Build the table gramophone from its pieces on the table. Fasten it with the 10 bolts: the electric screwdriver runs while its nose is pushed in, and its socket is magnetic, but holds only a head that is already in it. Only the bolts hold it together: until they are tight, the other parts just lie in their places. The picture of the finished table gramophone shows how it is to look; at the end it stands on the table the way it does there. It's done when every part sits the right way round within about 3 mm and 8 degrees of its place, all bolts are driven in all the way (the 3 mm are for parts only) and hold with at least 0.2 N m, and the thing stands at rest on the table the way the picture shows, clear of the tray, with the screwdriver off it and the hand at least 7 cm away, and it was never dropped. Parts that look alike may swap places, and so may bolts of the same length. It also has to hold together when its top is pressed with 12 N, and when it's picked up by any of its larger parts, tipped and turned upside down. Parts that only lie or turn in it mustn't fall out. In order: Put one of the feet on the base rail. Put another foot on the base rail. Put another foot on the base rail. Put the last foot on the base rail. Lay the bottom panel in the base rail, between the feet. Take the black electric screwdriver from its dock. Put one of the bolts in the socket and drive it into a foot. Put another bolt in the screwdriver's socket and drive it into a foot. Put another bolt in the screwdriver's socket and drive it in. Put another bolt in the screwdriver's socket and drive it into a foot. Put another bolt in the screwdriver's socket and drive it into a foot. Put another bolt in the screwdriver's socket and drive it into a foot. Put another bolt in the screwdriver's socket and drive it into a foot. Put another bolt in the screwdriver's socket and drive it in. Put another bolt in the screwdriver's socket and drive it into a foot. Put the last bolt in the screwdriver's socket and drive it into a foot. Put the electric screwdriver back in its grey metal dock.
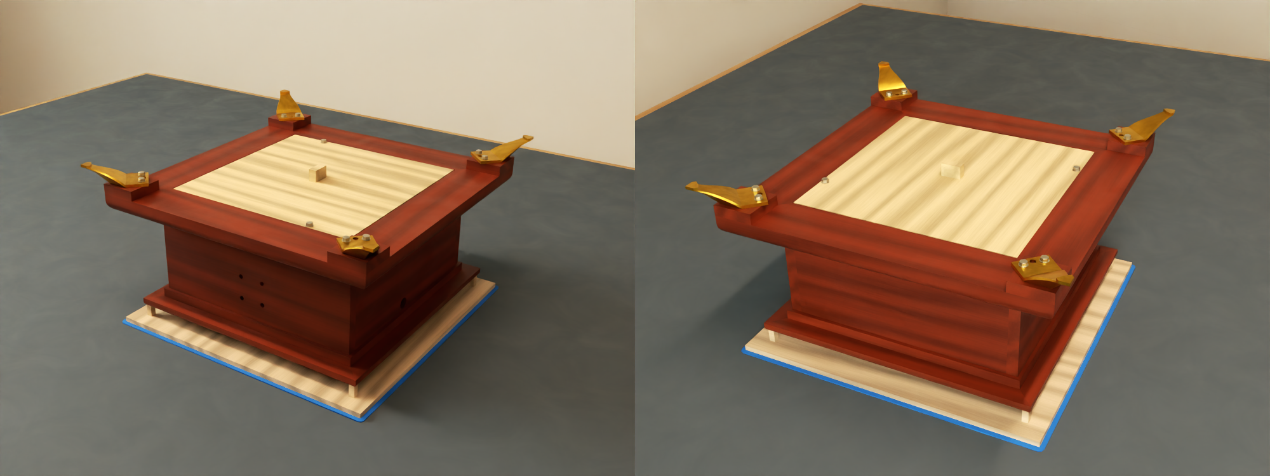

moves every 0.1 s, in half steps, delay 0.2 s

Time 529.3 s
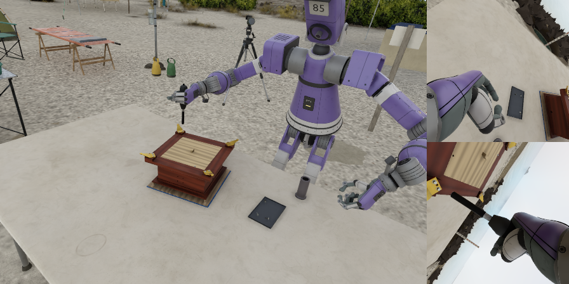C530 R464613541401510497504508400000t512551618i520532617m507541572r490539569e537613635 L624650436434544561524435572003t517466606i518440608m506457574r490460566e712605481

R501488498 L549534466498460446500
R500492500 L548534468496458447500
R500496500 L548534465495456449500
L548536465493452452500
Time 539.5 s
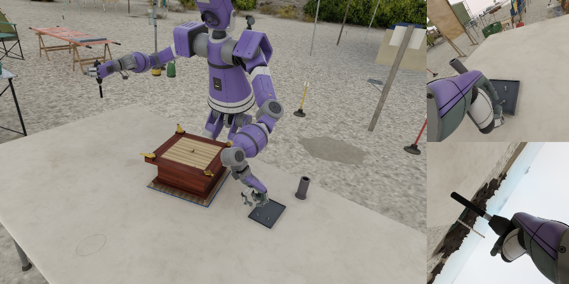C530 R355609591401510497504508400000t512551618i520532617m507541572r490539569e426610685 L557684453496598482400495495003t517466606i518440608m506457574r490460566e572615521

L500500500
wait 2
B499500500
B491499500
B476498500
B461496499
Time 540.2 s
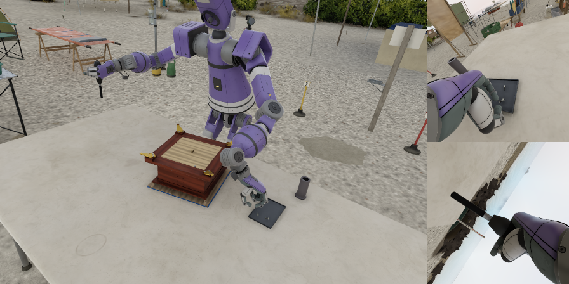C530 R355609591401510497504508400000t512551618i520532617m507541572r490539569e426610685 L556685453496598482400495496003t517466606i518440608m506457574r490460566e572615521

L505494507499500502500 B451495499
B451495499
B458496499
L499504495 B471497500
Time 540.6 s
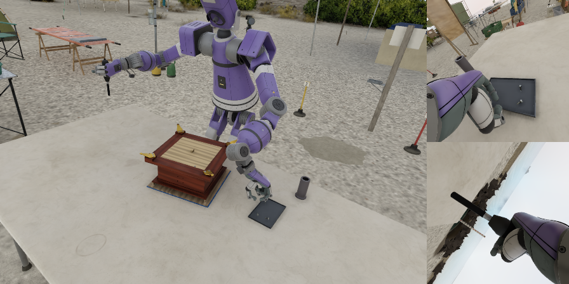C530 R363609604401510498503508400000t512551618i520532617m507541572r490539569e434610698 L564685466496598482400495496003t517466606i518440608m506457574r490460566e580615533

B488499500
hold
hold
hold
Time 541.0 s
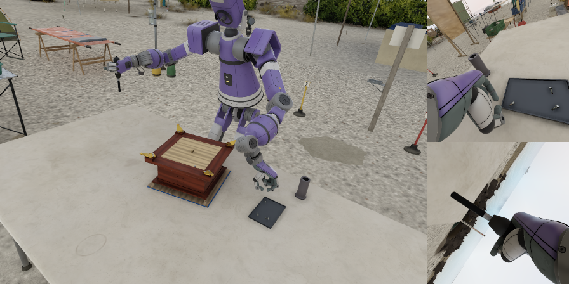C530 R371608616401510497503508400000t512551618i520532617m507541572r490539569e442610710 L571685477495598482400494496003t517466606i518440608m506457574r490460566e587615545

hold
hold
hold
hold
